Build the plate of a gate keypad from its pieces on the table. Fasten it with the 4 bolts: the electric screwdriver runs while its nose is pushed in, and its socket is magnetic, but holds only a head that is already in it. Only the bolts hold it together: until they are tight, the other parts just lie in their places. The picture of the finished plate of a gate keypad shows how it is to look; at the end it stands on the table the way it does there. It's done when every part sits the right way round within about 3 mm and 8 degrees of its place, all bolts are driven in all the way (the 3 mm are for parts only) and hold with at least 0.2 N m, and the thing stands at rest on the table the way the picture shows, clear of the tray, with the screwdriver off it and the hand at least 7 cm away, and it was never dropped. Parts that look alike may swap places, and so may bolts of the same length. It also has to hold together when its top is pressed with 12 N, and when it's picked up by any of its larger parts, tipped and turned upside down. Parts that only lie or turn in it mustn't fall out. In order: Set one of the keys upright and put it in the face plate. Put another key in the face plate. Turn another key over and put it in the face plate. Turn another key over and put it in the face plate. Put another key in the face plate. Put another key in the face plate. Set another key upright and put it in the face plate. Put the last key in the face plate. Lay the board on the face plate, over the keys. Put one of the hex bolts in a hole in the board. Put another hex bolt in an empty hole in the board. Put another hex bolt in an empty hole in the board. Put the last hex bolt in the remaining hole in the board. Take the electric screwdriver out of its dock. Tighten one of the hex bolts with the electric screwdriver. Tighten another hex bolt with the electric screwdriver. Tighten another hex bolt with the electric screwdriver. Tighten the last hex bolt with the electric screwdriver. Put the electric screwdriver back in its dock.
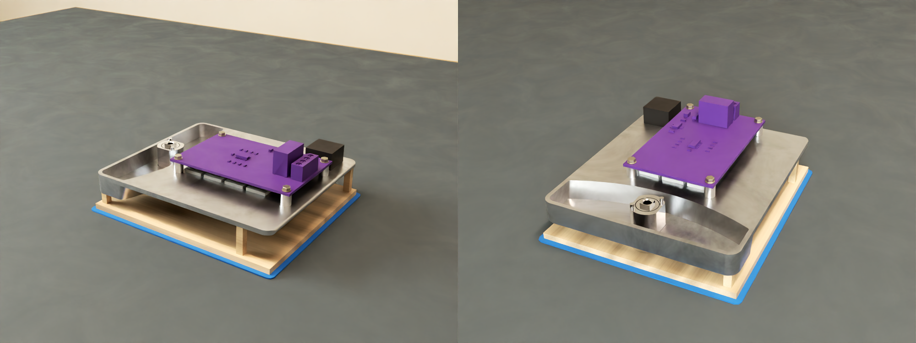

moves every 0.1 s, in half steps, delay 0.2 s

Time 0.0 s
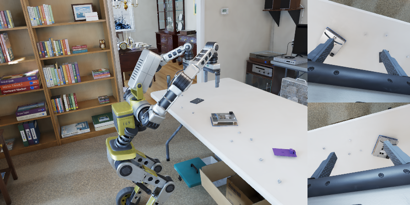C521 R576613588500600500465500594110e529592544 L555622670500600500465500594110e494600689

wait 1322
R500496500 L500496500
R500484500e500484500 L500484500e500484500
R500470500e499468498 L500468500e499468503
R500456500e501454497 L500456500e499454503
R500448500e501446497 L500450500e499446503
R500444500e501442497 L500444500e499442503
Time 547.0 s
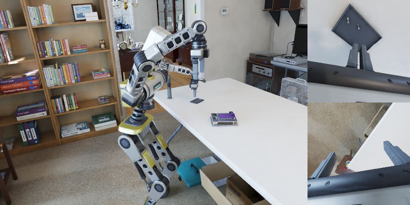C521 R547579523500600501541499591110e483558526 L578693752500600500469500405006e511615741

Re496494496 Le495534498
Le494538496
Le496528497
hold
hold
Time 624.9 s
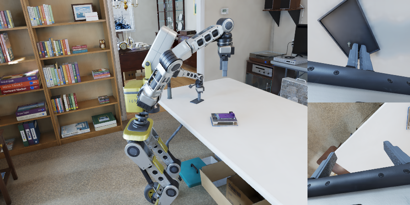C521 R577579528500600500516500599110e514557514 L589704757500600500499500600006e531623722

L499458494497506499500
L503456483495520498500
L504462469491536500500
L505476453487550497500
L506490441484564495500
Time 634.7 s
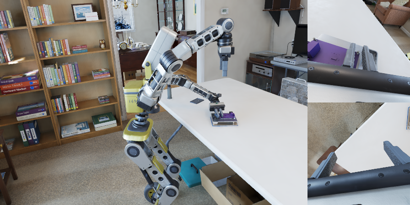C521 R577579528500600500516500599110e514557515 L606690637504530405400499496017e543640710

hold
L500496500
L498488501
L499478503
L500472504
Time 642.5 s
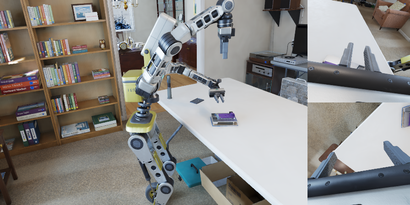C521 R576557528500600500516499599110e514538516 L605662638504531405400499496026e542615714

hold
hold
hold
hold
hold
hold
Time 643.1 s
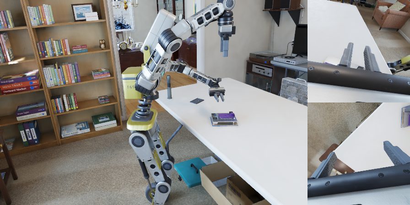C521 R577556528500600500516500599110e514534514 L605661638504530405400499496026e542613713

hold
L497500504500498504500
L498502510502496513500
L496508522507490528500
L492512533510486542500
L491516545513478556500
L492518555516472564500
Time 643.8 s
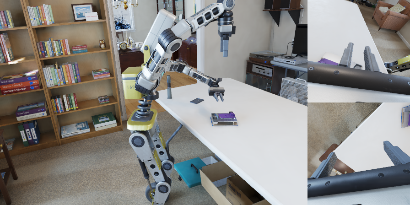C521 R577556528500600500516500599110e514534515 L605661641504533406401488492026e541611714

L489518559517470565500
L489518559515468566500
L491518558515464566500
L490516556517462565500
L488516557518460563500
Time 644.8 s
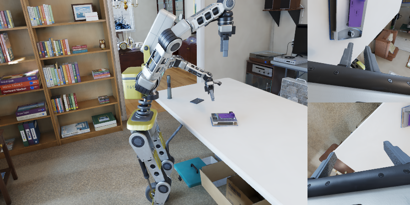C521 R577556528500600500516500599110e514534515 L599671671504563423492423436026e534602721

L487518558517448552500
L489518559516446550500
L488518562517442547500
L487516563519442547500
L488514562518440545500e496488502
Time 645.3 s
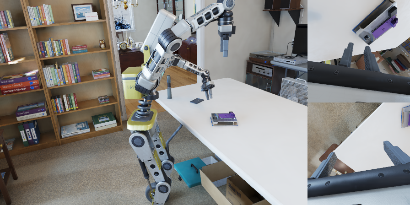C521 R577556528500600500516500599110e514534515 L596676688503576436559447439026e531599722

Re500500500 L492516560516438541500
L492518560517436538500e496494502
Re502506504 L490518561519436538500
L489514559517434534500e498492501
Re501504502 L487516560516432532500
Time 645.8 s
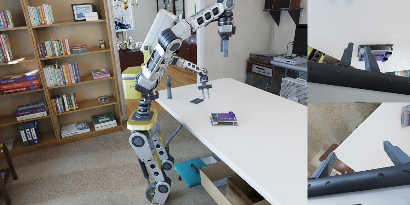C521 R577556528500600500516500599110e514534514 L593680705503587451597487482026e529598724

L490514561517432530500e500496500
Re502506504 L490518561519432529500
L492514560519430524500e504494498
Re502504504 L488516562518430522500
L487514560519430520500e500498500
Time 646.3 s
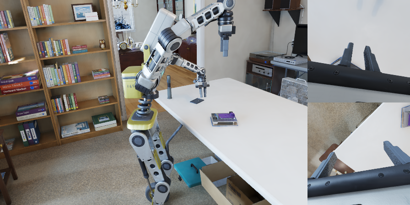C521 R577556528500600500516500599110e514534514 L591684721502595467588514545026e528597724

L485516559520428517500
L488514562520426513500
L487516563519426511500
L490518556518430509500
L492520551516436505500
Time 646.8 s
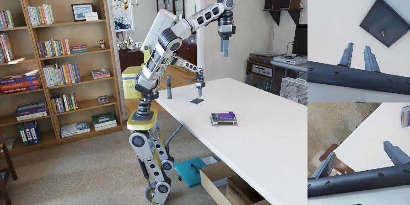C521 R577556528500600500516500599110e514534514 L587688738501599486537513592026e529597724

L496522540513450503500
L496524527510466502500
L496522515505482502500
L498516505502492499500
L501508502
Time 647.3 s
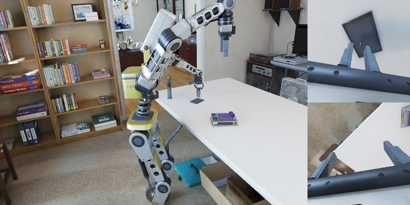C521 R577556528500600500516500599110e514534514 L585694751500600499485501599026e532600722

hold
hold
hold
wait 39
L500506500500500500483
L500514500
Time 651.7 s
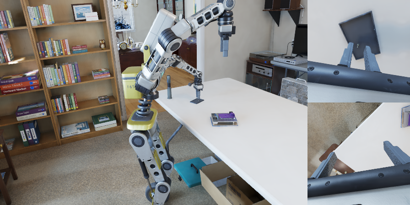C521 R577556528500600500516500599110e514534514 L585696751501600500481500598026e533601722

L500522500
L500528500500498500500
L500528500
L500520500
L500512500
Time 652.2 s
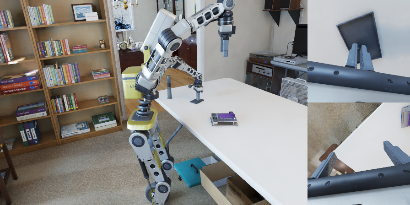C521 R577556528500600500516500599110e514534514 L585702751500600500481500598008e535604720

L502508499
L502506499
hold
hold
R500500500
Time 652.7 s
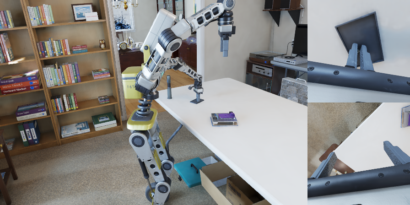C521 R577556528500600500516500599110e514534514 L585704751500600500481500598008e537607718

hold
L500502500500500500497
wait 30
L500498500501500502497
L500488500500500500500
L499474498499502498500
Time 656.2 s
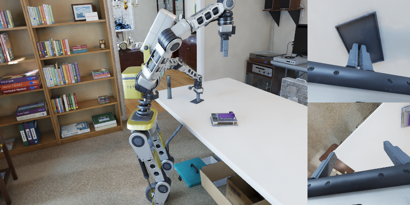C521 R577556528500600500516500599110e514534514 L585704751500600500480500598006e537607718

L497460495499506498500
L500450487496514500500
L503448479491528500500
L506452468488544499500
L510462457487560496500
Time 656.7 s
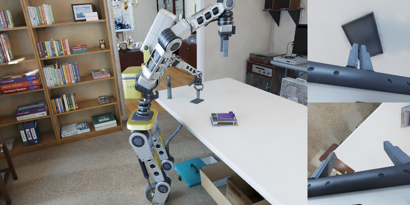C521 R577556528500600500516500599110e514534514 L585695749501600498489502599006e532601722

L509468451483568493500
L507470447481572489500
L509470446482572487500
L507470447481572485500
L507470447482572482500
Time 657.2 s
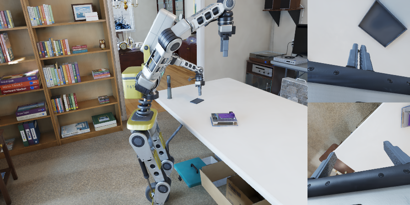C521 R577556528500600500516500599110e514534514 L587685737502598483547514587006e526597725

L506470445483570479500
L508470445482570478500
L509478446481570476500
L509486446481568471500
L509490446482568469500
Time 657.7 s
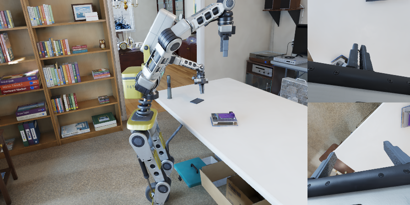C521 R577556528500600500516500599110e514534514 L589676722502594465593511535006e524596726

L507494447483566466500
L507498447482566464500
L508500449483564462500
L508498449484562459500e512500496
L508498449483560457500
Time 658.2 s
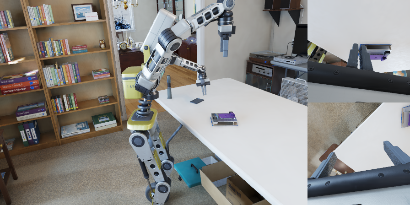C521 R577556528500600500516500599110e514534514 L591675707502586448594481473006e525597725

L508496449482560455500
L506498450483558453500
L506496450484556450500
L506496450483554448500
L508496449482552446500
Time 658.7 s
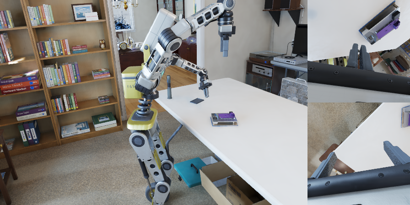C521 R577556528500600500516500599110e514534514 L593674693503575434550441436006e528598724

L508500449484550445500
L505504448485548443500
L505508448484546441500e516512492
Re502506504 L506512450483544439500
L507512452482542437500
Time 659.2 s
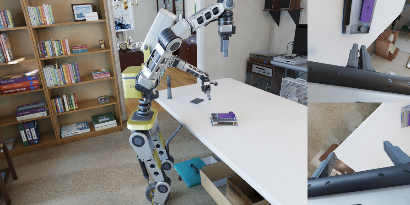C521 R577556528500600500516500599110e514534514 L595674679503562421481423439006e531602722

L506514450484538436500
L508516449486536436500
L509514451485534434500
L508514449484532432500
L507516452484530432500
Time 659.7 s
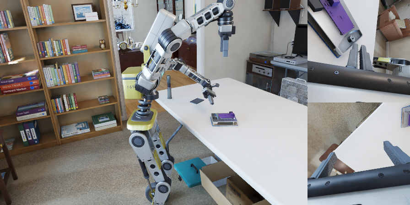C521 R577556528500600500516500599110e514534514 L597678665504546411422446469006e537608718

L505516457486524440500
L504518464489518452500
L504518476494512465500
L502516486496506479500
L502510495498502492500
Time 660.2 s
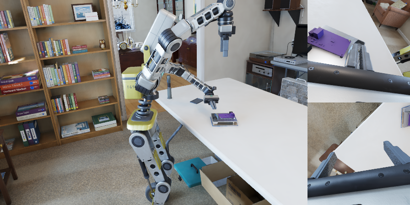C521 R577556528500600500516500599110e514534514 L599682653504532405400493494006e540619712

hold
L500502500
hold
hold
hold
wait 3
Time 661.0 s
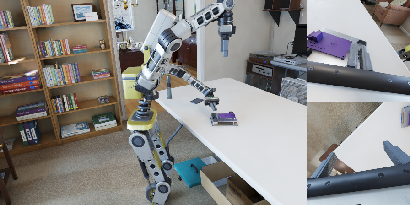C521 R577556528500600500516500599110e514534514 L599684652504531405400499495006e541622710

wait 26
L503500501
L514500502
L525500501
L537504502
L537510502
L522520500
L509524500
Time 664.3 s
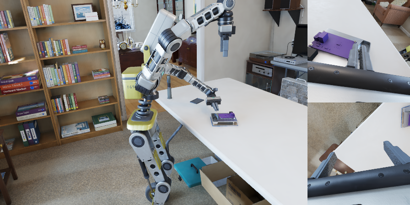C521 R577556528500600500516500599110e514534514 L604685652504531405400499495006e545624706

L503522501
L500514500
L500510500
L500506500
L500504500
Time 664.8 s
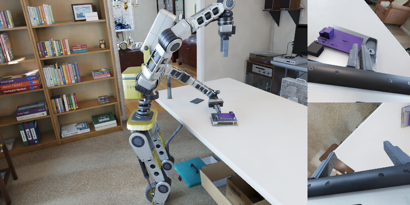C521 R577556528500600500516500599110e514534514 L607690653504531405400499495006e548629699

hold
L500500500
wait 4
L500500500500500500511
hold
hold
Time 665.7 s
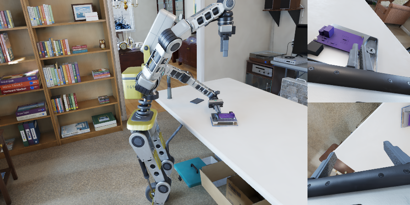C521 R577556528500600500516500599110e514534514 L607690652504531405400499495006e549629698

hold
hold
hold
hold
hold
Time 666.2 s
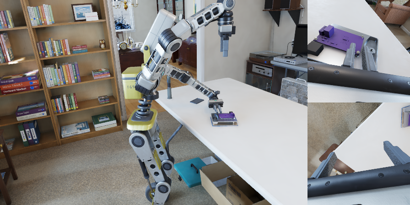C521 R577556528500600500516500599110e514534514 L607690653504531405400499495017e549629698

hold
hold
L500496500
L500488500
L499480503
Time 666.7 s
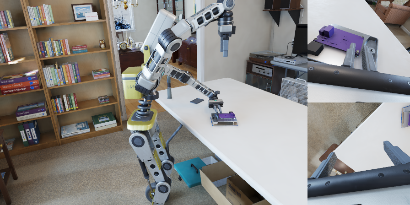C521 R577556528500600500516500599110e514534514 L607690652504531405400499495017e549629698

L498474505
L499474507
L501478506500500500509
hold
hold
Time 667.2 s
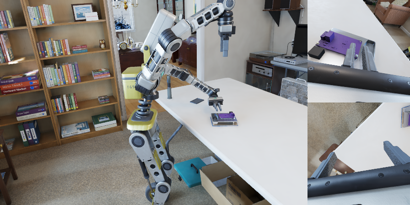C521 R577556528500600500516500599110e514534514 L607685653504531405400499495017e547625703

L498500501
hold
hold
hold
hold
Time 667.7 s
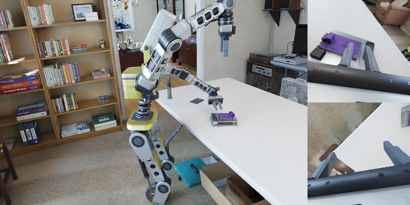C521 R577556528500600500516500599110e514534514 L607684654504531405400499495026e546624704

hold
hold
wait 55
L500494500
L500486500
L496474509503500501500
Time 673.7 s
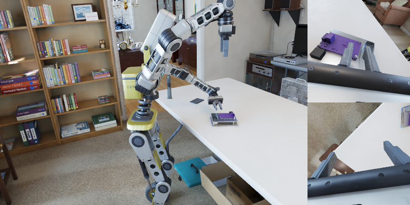C521 R577556528500600500516500599110e514534514 L607684654504531405400499495026e546624704

L486464521506500504532
L473462540510498506500
L458466559516496510500
L448468575520494513500
L445472586523494515500
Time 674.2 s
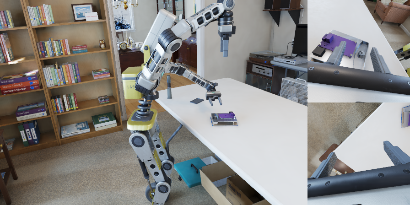C521 R577556528500600500516500599110e514534514 L603676660504537407400496494058e542617712

L442476589524494517500
L442476589523492515500
L442476589525492514500
L443476591525492514500
L443476591524490513500
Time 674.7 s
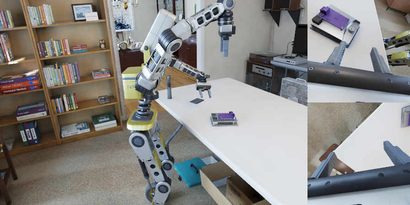C521 R577556528500600500516500599110e514534514 L587668684504557418402485484058e524602725

L440474590524490513500
L439474589524490513500e439470508
Re500500500 L442478589524490513500
L443480591524488513500e449478501
Re496494497 L444478593524488513500
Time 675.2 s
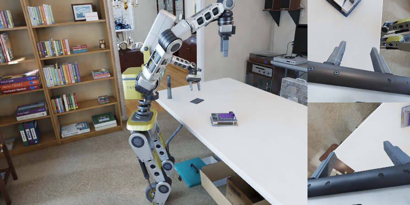C521 R577556528500600500516500599110e514535515 L571662709504575434407479470058e507591730

L443476591523488511500e453480499
Re497492495 L440474590525486510500
L438476591527486509500e456480493
L437474594525486510500
L440472595524486508500
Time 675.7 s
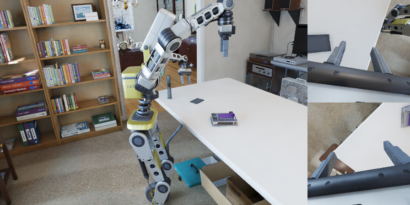C521 R576556528500600500516500599110e514534514 L555655735502589454414478454058e493584730

L441472592525486505500
L441472588525486505500
L441472588525486505500
L441474588525486505500
L439474589527484504500
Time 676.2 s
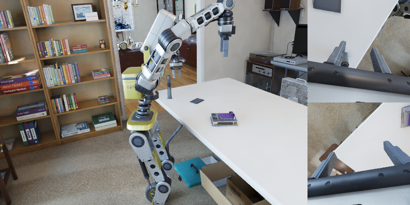C521 R577556528500600500516500599110e514534515 L538647760501597476423486438058e485577727

L443478582524486504500
L452484573519488502500
L469492554514492502500
L484498530510496502500
L493500513504498500500
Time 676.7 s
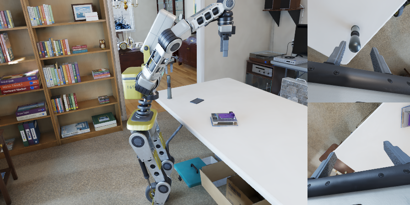C521 R577556528500600500516500599110e514534515 L523641782500600497432498427058e482574726

hold
L501500502
hold
hold
hold
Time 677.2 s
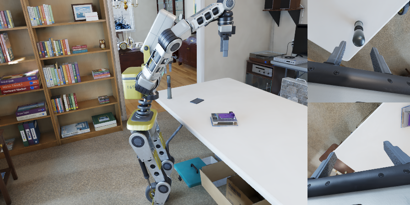C521 R577556528500600500516500599110e514534515 L522641785500600500433500426058e482574726

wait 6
L500502500
L499508498
L501518497
L502534499
L504550498e503522505
L502562499
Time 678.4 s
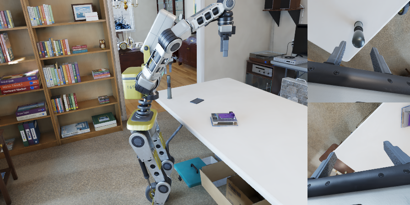C521 R577556528500600500516500599110e514534515 L522643785500600500433500426058e482575726

L501570497
L499564498
L501552502
L502534504
L501520502
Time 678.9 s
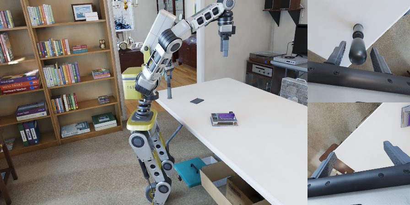C521 R577556528500600500516500599110e514535515 L522659784500600500433500426058e484581728

L500510500
hold
hold
L498498501500500500462
hold
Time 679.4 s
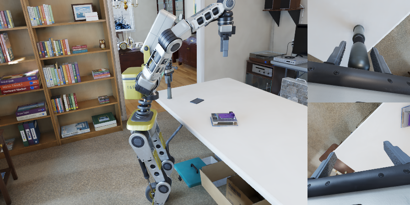C521 R577556528500600500516500599110e514535515 L523665785500600500433500426058e486583728

hold
hold
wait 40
L500496500
L502488499
L501472502
